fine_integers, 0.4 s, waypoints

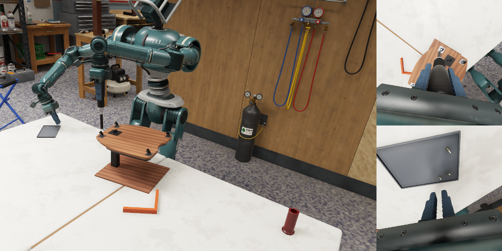R 420 -384 54, -23 28 -93, -71 -70 -4, 12. L 566 117 375, 0 1 -100, -89 -46 0, 35. Base. Camera 1405 1003 808, -80 -44 -41, -52 85 10
41996,-38424,5391,-27013,11191,4935,1183,56550,11679,37544,-26785,16357,80,3457,0,0,0

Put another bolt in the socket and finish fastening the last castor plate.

41764,-39267,5028,-26945,12046,4964,1184,56730,12010,37393,-26791,16351,-4,2038,6,3,0
